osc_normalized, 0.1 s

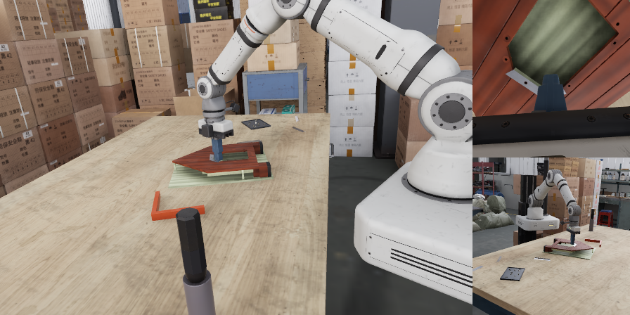R 697 35 51, 0 1 -100, -100 -2 0, 0. Base. Camera -86 729 427, 67 -66 -34, -72 -69 -8

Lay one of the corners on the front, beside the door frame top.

[0.001, 0.002, 0.001, 0.000, 0.000, 0.000, 1.00, 0.000, 0.000, 0.000]
